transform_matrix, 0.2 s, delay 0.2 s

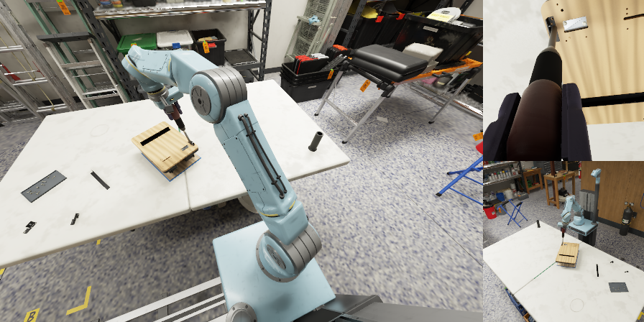R 615 239 280, 2 -12 -99, -46 88 -11, 34. Base. Camera 11 159 674, 59 -21 -78, -34 -94 0
matrix: -0.887 -0.462 0.016 0.615 -0.460 0.880 -0.121 0.239 0.041 -0.115 -0.993 0.280; gripper: 0.034
base: 0.000 0.000 0.000

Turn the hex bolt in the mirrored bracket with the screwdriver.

matrix: -0.886 -0.463 0.016 0.615 -0.462 0.880 -0.114 0.240 0.039 -0.108 -0.993 0.280; gripper: 0.025
